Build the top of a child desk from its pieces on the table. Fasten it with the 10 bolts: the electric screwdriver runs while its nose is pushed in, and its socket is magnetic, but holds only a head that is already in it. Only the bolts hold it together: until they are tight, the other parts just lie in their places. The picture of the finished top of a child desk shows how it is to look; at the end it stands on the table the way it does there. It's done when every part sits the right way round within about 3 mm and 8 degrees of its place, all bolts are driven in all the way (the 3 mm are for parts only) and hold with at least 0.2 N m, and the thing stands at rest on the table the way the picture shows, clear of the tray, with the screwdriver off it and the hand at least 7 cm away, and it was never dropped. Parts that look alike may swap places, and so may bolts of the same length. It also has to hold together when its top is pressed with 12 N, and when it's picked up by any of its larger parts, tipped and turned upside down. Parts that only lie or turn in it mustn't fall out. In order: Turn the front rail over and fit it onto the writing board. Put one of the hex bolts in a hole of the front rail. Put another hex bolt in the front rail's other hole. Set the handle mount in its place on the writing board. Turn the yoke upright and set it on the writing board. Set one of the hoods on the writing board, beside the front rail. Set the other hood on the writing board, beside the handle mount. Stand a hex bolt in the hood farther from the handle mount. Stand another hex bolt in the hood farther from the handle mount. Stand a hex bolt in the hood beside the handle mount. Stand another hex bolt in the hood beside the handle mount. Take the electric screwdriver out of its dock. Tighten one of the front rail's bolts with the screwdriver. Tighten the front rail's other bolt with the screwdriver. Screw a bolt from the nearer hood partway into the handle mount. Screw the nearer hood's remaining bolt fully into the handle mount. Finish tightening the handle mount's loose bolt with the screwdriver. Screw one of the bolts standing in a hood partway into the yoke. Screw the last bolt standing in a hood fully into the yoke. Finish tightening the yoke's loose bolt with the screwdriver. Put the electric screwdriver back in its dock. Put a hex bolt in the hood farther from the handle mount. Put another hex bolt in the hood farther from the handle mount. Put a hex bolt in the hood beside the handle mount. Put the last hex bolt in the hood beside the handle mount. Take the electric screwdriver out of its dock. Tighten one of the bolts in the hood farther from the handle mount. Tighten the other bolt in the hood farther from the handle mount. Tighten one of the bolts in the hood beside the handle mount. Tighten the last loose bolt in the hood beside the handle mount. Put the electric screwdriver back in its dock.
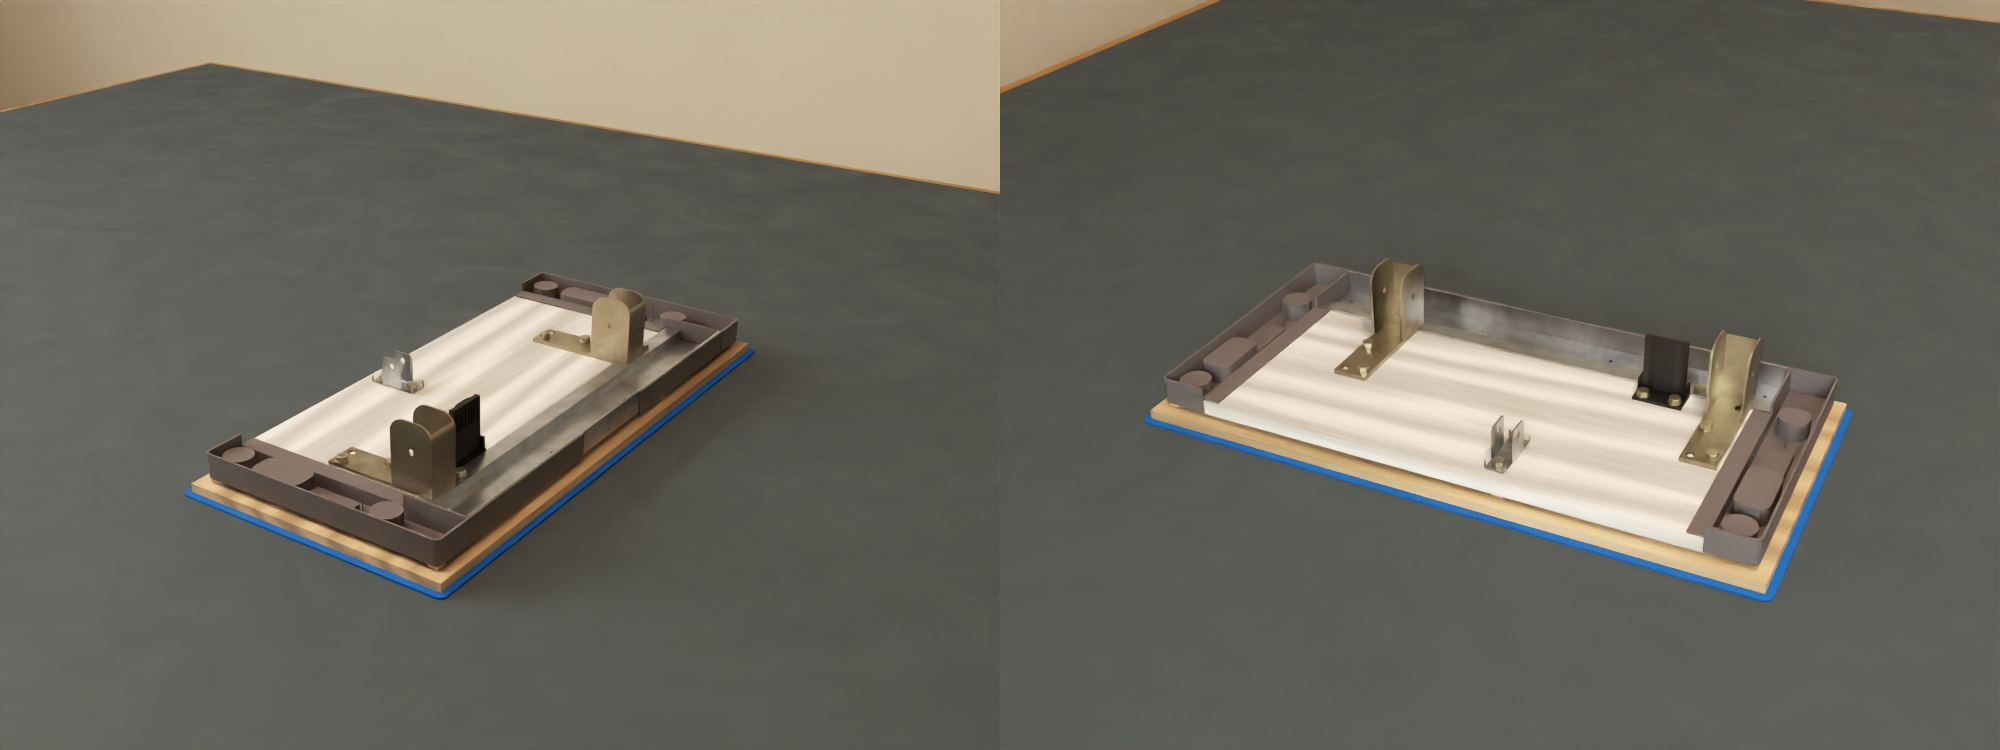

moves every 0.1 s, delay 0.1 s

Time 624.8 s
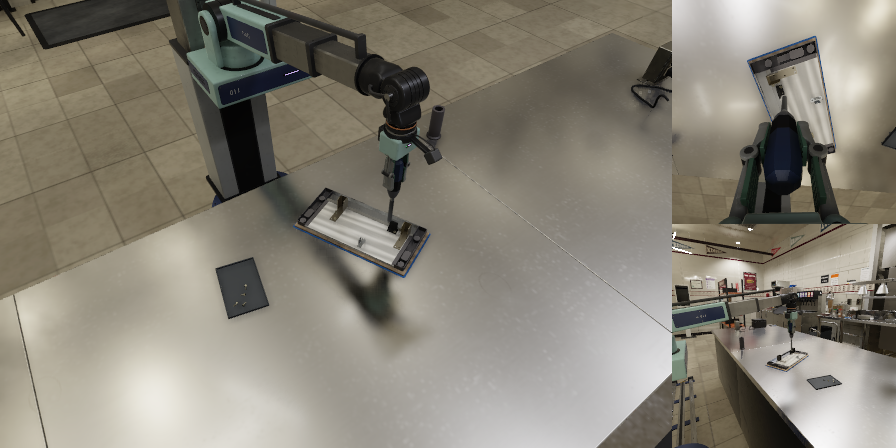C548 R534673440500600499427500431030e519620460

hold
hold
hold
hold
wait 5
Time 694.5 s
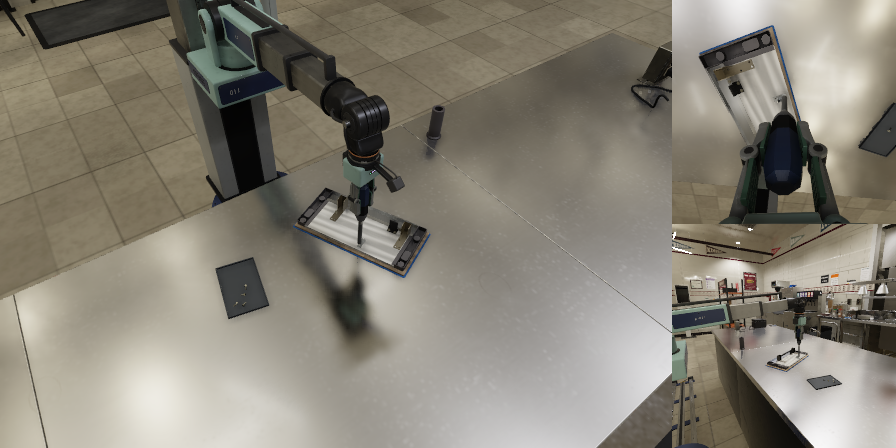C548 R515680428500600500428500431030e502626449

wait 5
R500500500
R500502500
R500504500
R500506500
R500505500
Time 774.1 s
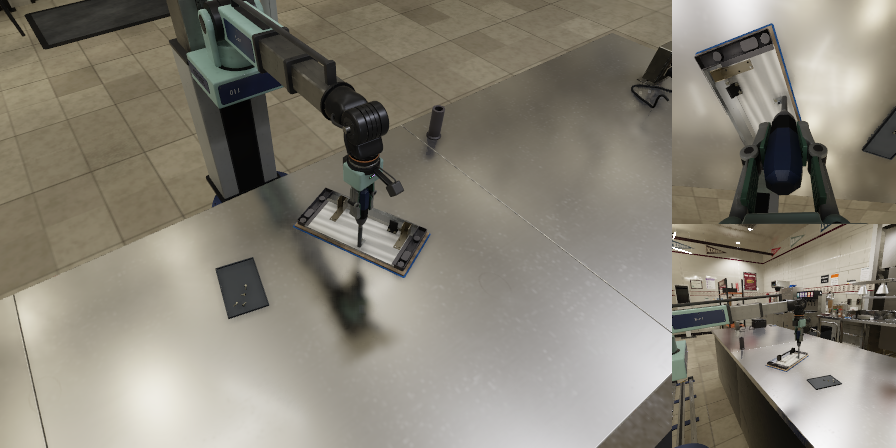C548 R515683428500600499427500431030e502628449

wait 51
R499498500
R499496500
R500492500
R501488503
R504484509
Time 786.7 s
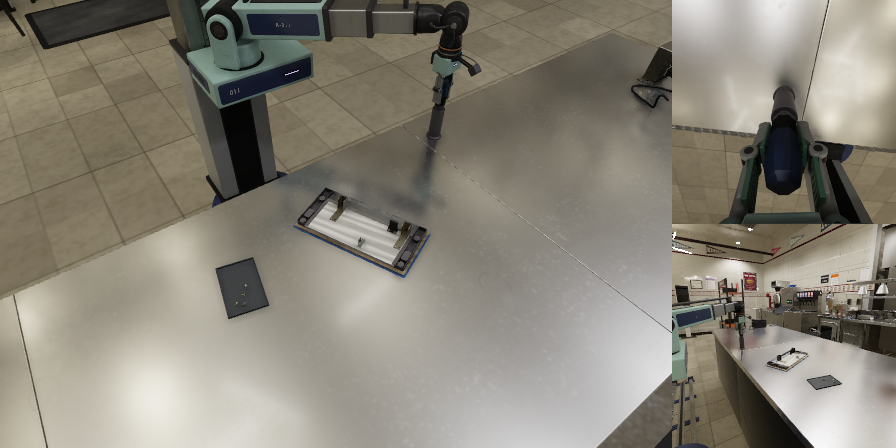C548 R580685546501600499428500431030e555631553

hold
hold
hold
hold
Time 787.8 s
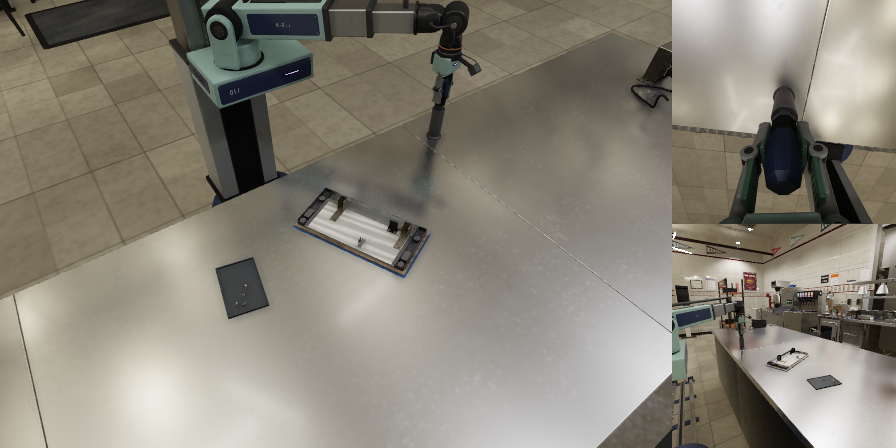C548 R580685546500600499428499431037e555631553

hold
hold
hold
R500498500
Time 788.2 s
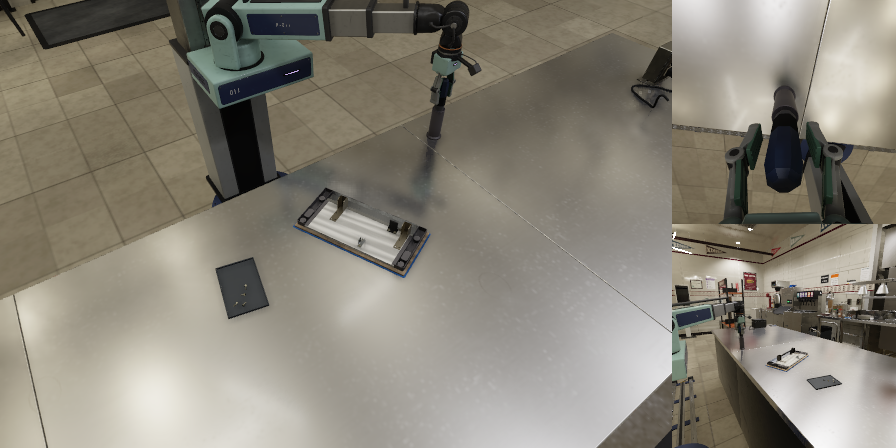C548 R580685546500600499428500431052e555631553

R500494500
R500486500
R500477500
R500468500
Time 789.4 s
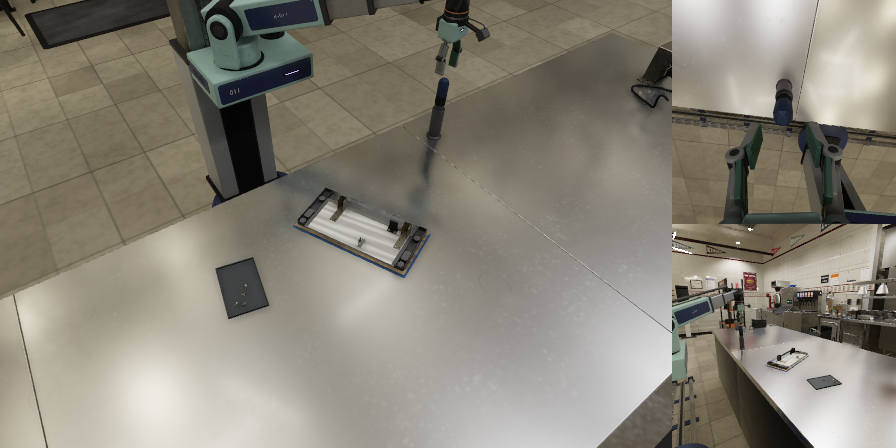C548 R580660546501600499428500431052e556610553

R500499500
hold
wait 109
R499501498501501499460
R497502493501503498500
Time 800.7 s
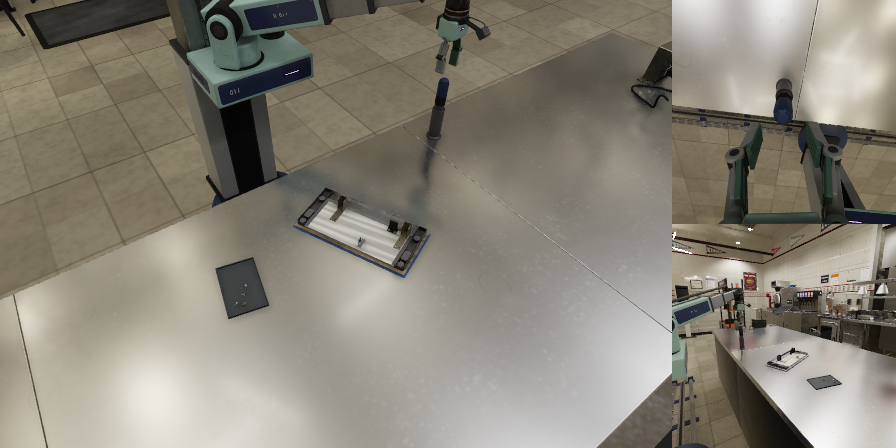C548 R580660546501600499428500431052e556609553

R493504486501506496500
R489506478502510494500
R485509468503515492500
R480511458504519490500
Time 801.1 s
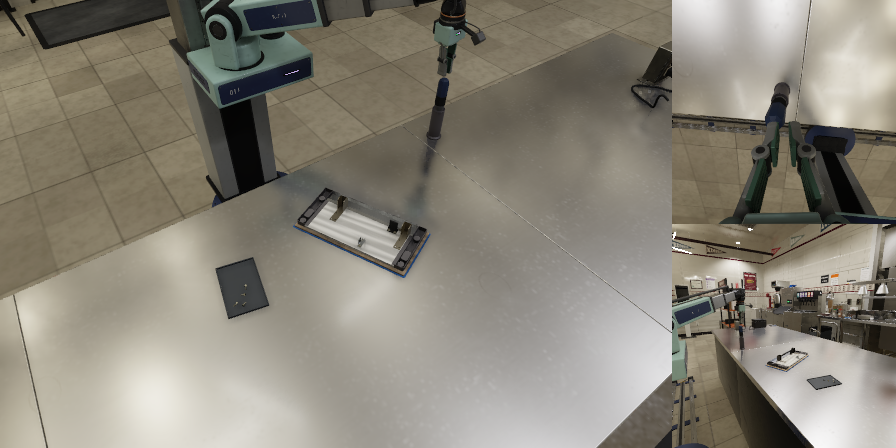C548 R577662540507600501421506439012e550611546

R476512451505523488500
R472512447505525486500
R470513446506527486500
R469514446506527486500
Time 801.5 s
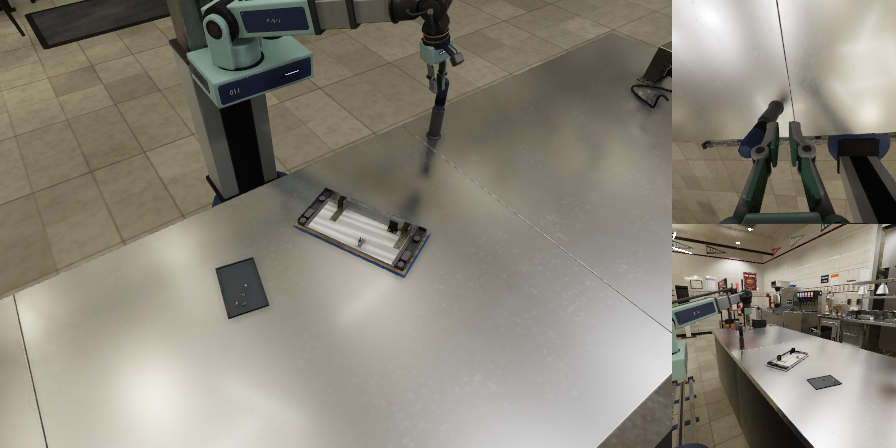C548 R567667520524597504409524468012e533616531

R469515446507528486500
R468516446506528486500
R467515447507529486500
R466515448507529486500
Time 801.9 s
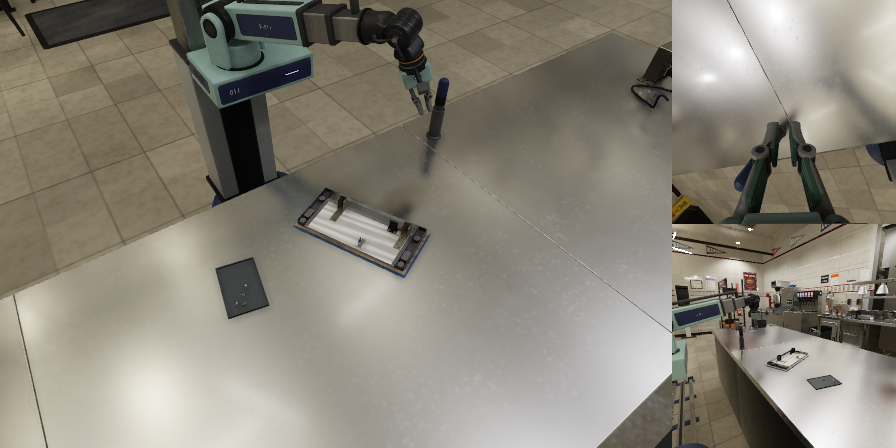C548 R558671504539592501408539497012e515624518

R466515448507529486500
R465515448507529486500
R464516448508530486500
R462516448508530486500
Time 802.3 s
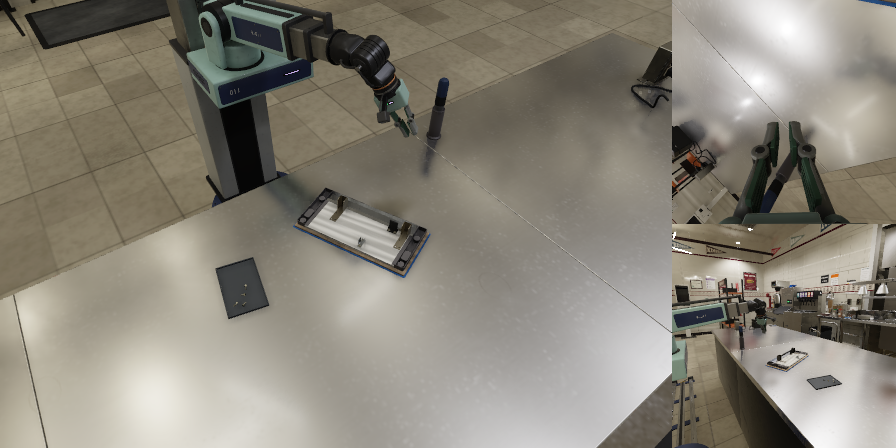C548 R546676486553585494420552531012e498631508

R461516450509530485500
R460516450508530485500
R459516451509530485500
R458516452509531485500
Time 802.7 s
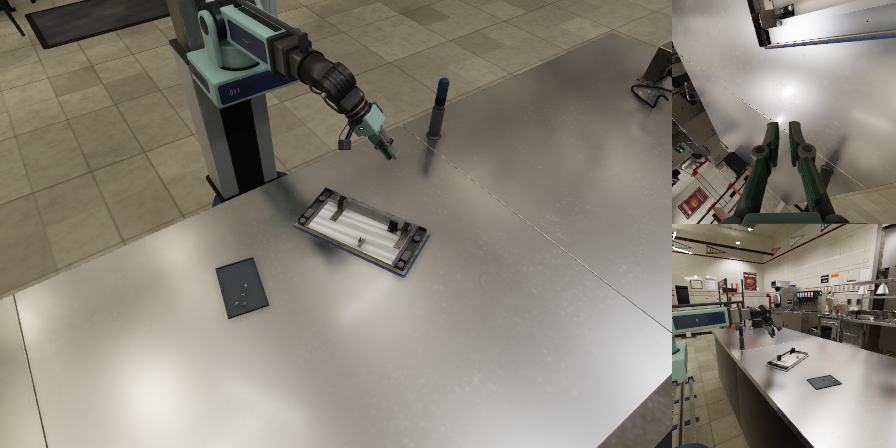C548 R532682469563576482446559560012e482640500

R457515453509531485500
R457516454509530485500
R456516455508530484500
R454517455508530484500
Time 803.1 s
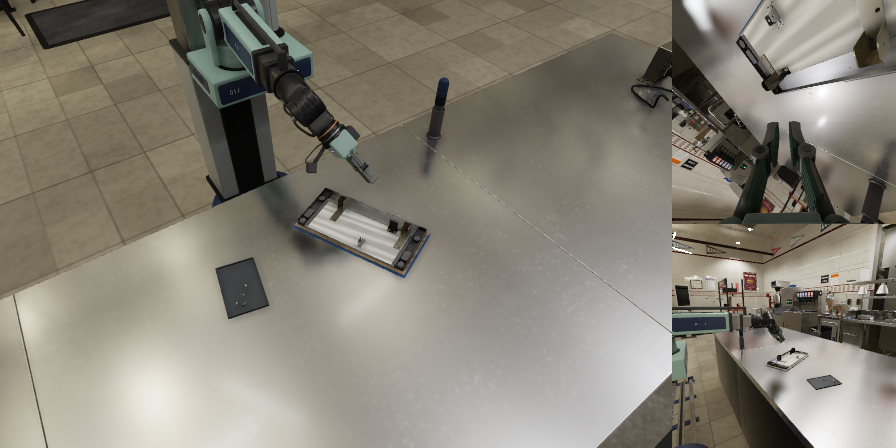C548 R518687453567566467482558580012e469649495

R453517456508530484500
R452517457508530483500
R452516458508530483500
R452516460508530483500
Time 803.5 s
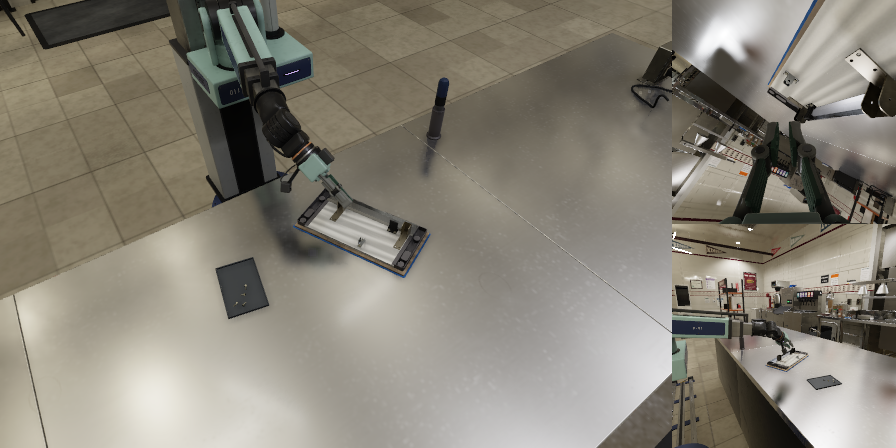C548 R502693438565557450522549584012e457658491

R451516461507530483500
R450516462507529482500
R448517463506529482500
R447517463505529483500
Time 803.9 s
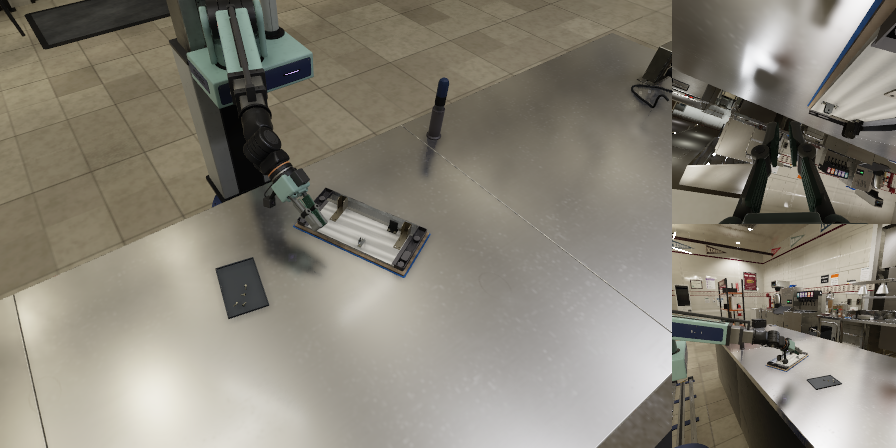C548 R485698425556549433559533574012e447666487

R447517464504528483500
R446517465504528484500
R445517466503527485500
R445517468502526486500
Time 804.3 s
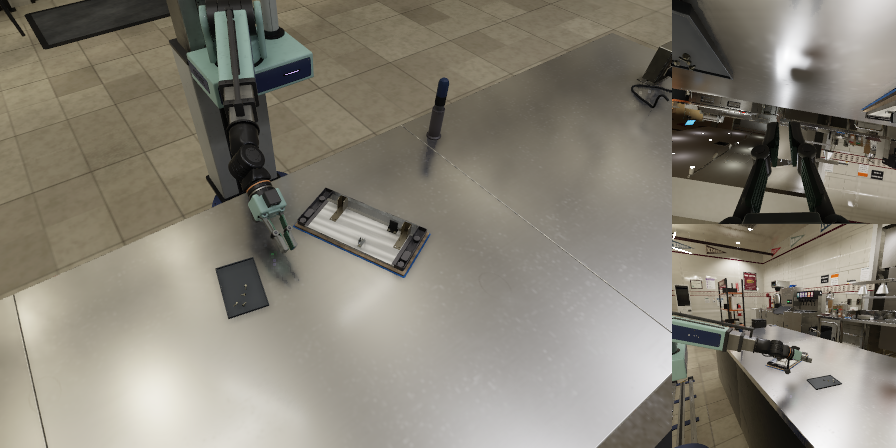C548 R466704413541543420584516552012e439673483

R449517471501524487500
R455518475500521489500
R464518481499517492500
R473516486499513495500
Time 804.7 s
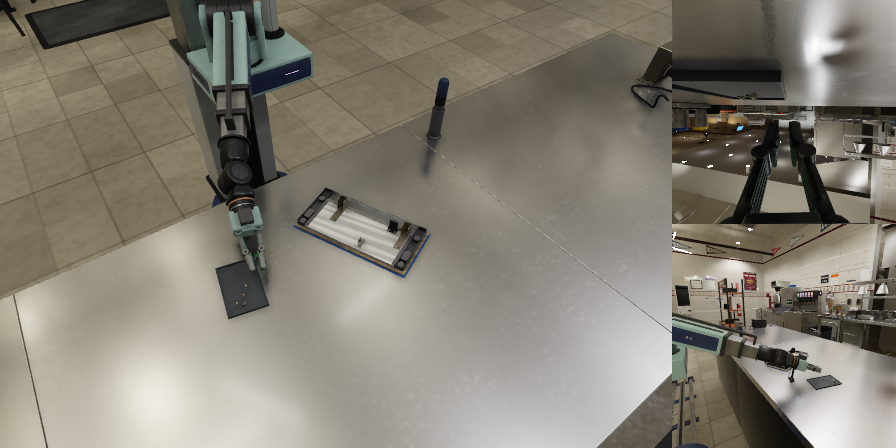C548 R451710404526538411596503529012e434680478

R482513491499508497500
R490510495
R495507498500502499500
hold
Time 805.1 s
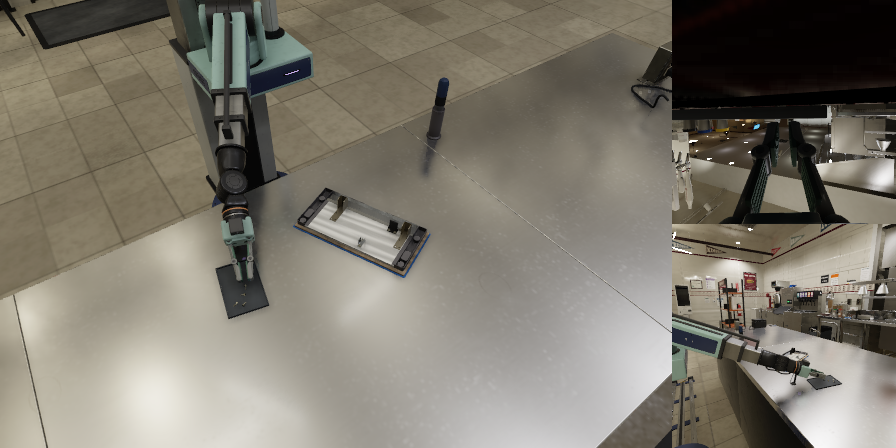C548 R446714402521537409598500522012e432684477

hold
hold
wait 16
R500501500500501500500
R500503500501504500500
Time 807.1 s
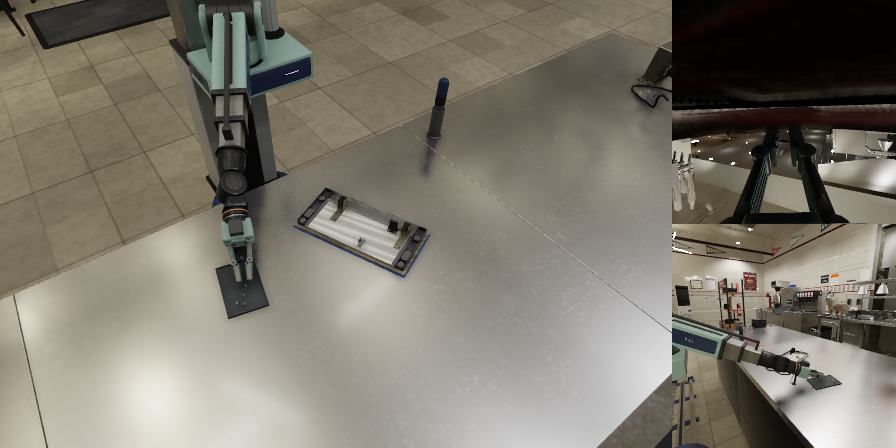C548 R446714402520537409598500522012e432685477

R500504499500506500500
R501504498
R501505497
R500505497
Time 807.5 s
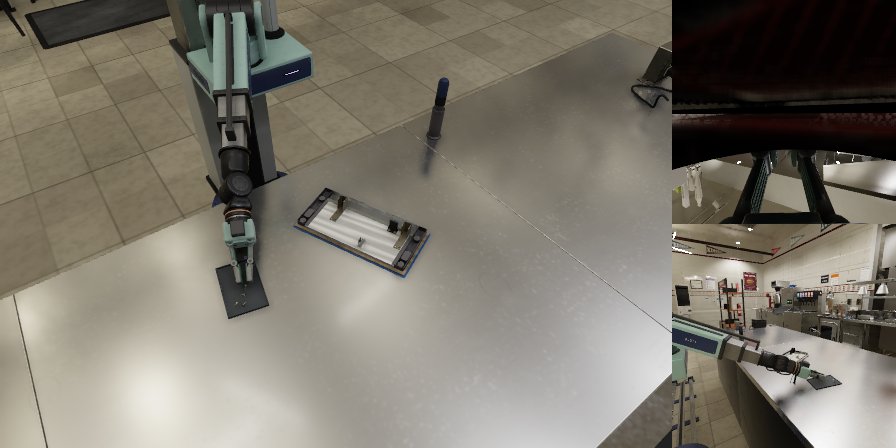C548 R446715402515537408599500516012e435686477

R500504498
R500503498
hold
R500502499
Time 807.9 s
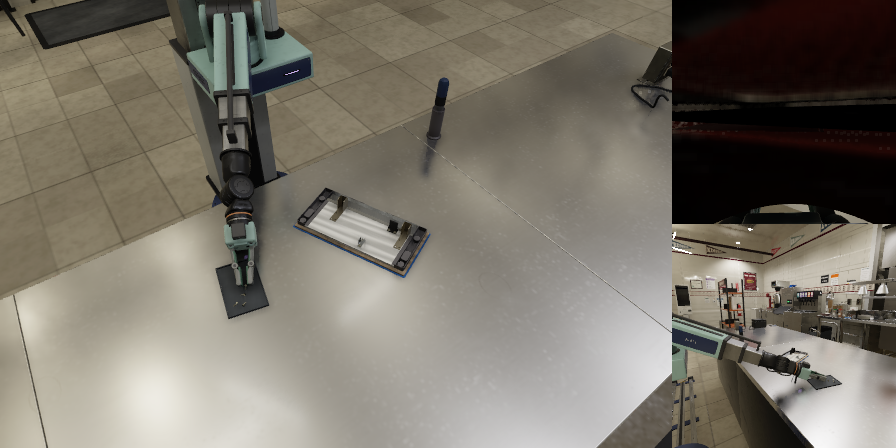C548 R446717401515537408599500516012e435687476

R500502499
R500502499
R500502499
R500500500
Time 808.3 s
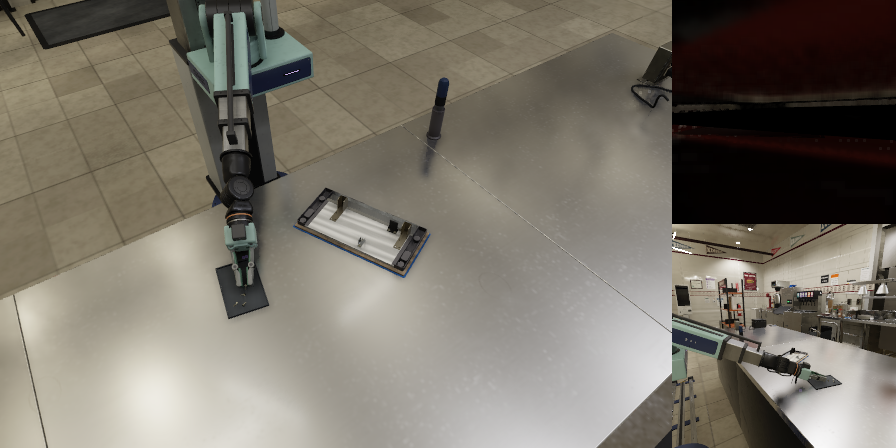C548 R446717401515537408599500516012e435687476

hold
hold
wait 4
R499500500500500500495
hold
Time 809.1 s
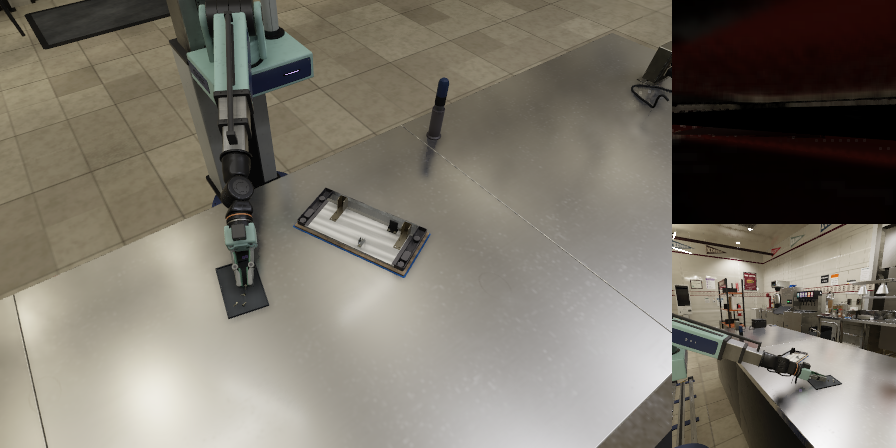C548 R446717401515537408599500516012e435687476

hold
hold
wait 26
R501498500500500501500
R501496501500499502500
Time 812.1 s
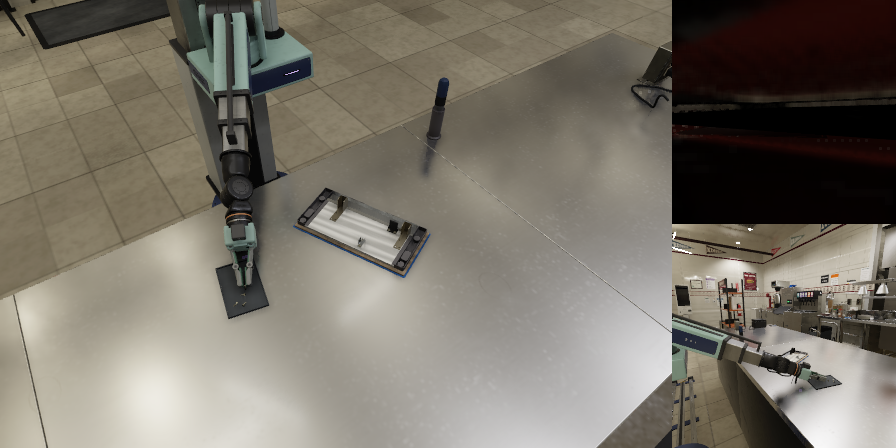C548 R446717401515537408599500516006e435687476

R503493503500497505500
R505491505501494509500
R508489508501489515500
R511489511501485520500
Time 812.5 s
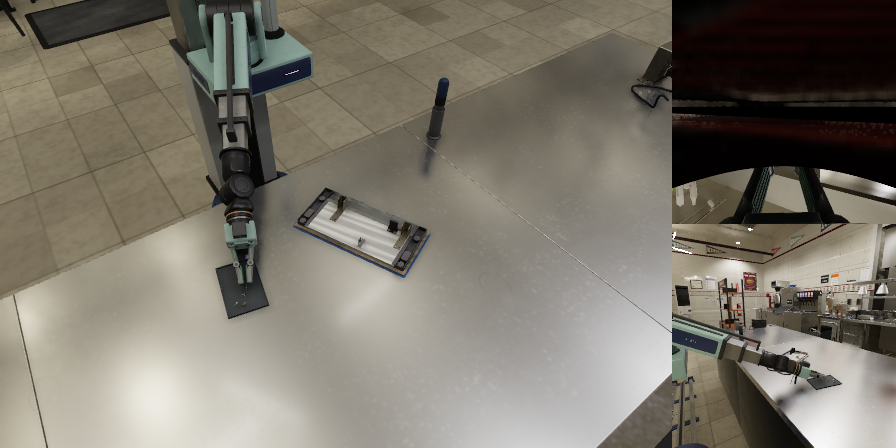C548 R447714402517539410597509523006e435684477

R514490514500480525500
R517491516499477529500
R518494518498474532500
R519495519497472534500
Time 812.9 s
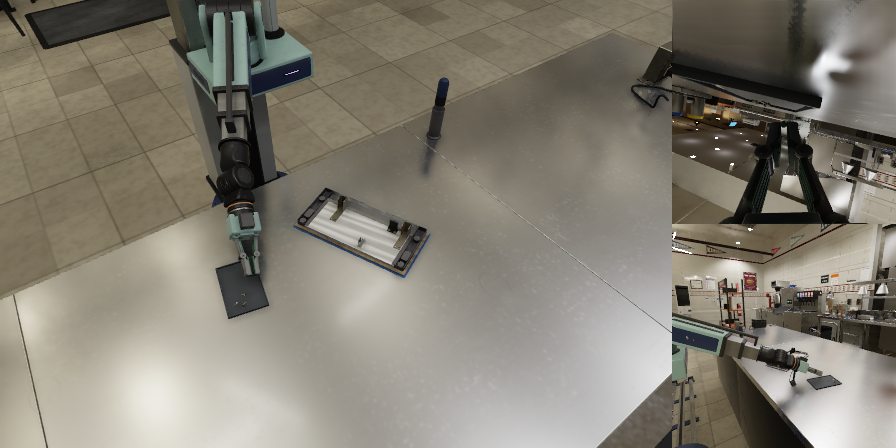C548 R452711406525544414584534542006e435678479

R518497519496470534500
R518498518496470533500
R518499517495469533500
R518499517494469532500
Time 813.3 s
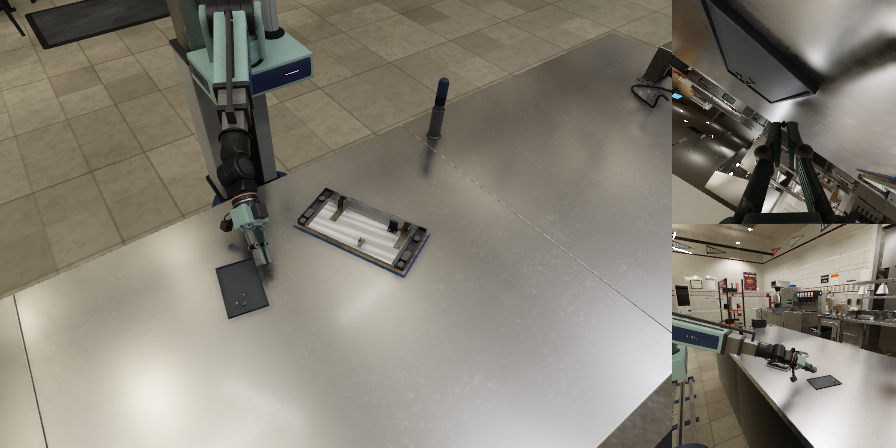C548 R458710413533553422546563562006e436673481

R518500518494468532500
R517500518493467532500
R517500518493466531500
R517500518493465531500
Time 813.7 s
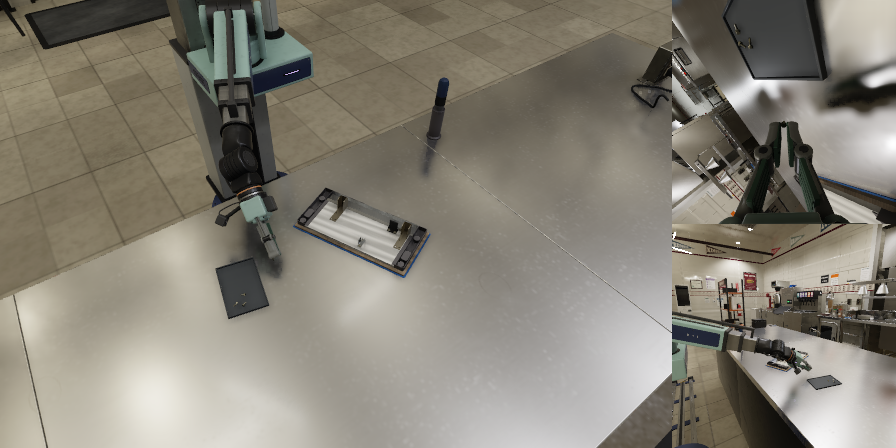C548 R465710419540562433488576563006e438669482

R517500518493464530500
R517500518492463529500
R517499518492463528500
R517499518491462527500
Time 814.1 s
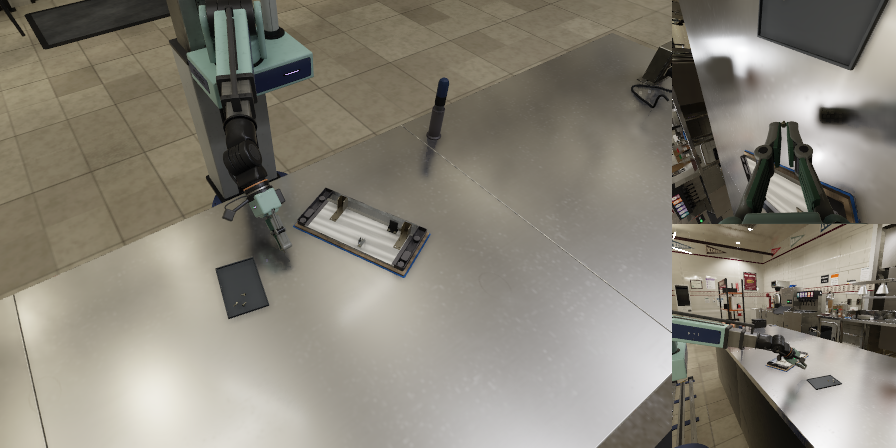C548 R470710425543570443445570545006e442665481

R517498518491461527500
R517498518491460526500
R518497518492459525500
R518498518492459524500
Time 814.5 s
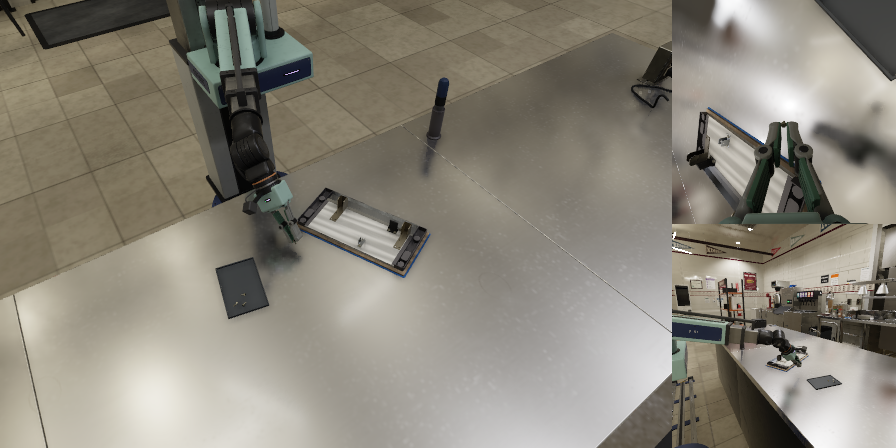C548 R476710431542579455413550505006e447661481

R518497518493458523500
R518497519493457522500
R517498519493456522500
R517498519494456521500
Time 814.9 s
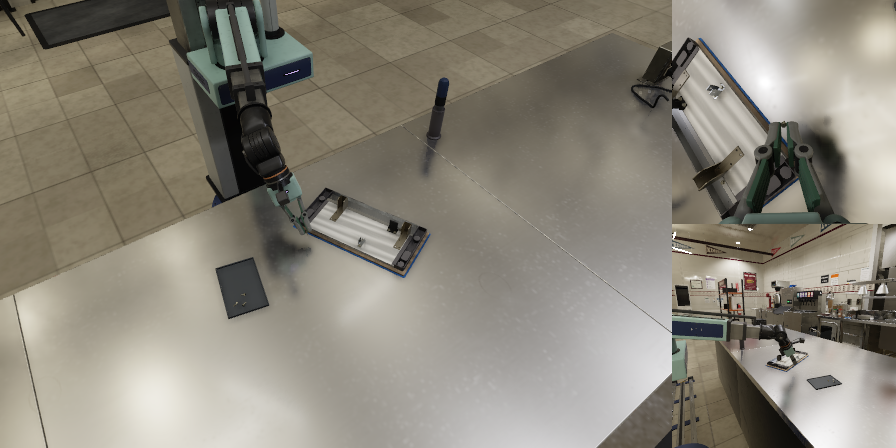C548 R482709438539586468412523458006e454657479

R517498519495455520500
R518498519496455518500
R517497519496454517500
R517497519497454517500
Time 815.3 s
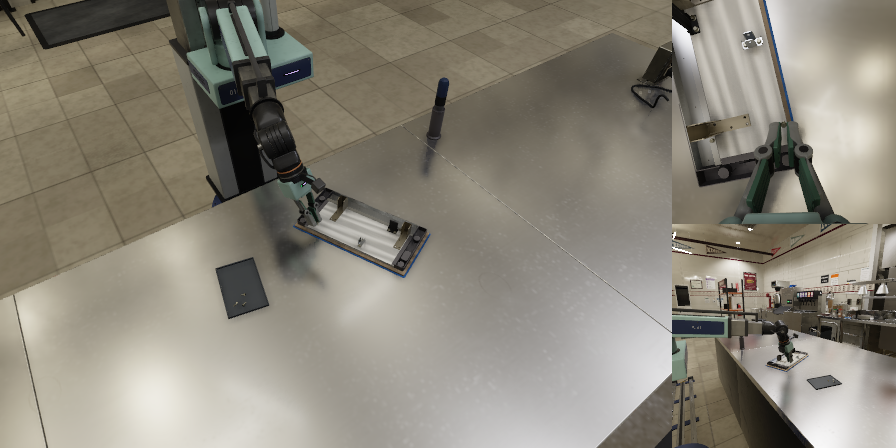C548 R488708445530594482449500414006e462653478

R517497519498453516500
R517498518499454515500
R515500517500457513500
R513502515501462511500
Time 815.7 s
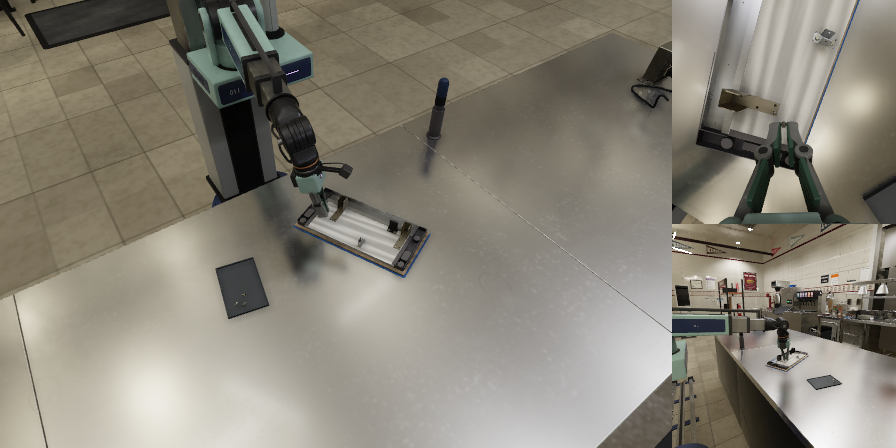C548 R494707451518598494500493400006e473650477

R512504512502470508500
R509505509502477506500
R507506506502486503500
R504506504501493502500
